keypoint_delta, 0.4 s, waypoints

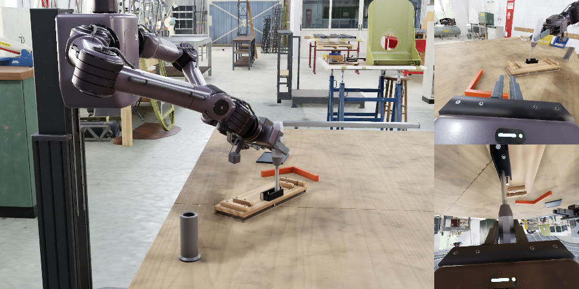R 168 349 1465, 61 53 59, -70 1 72, 29. L 138 408 1764, 49 18 -85, -86 0 -50, 13. Base. Camera 1265, 0 22 97, 100 0 0

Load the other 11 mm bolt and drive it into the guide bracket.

R499504499478504521519503479 L500500500500500499500500499 B500500500
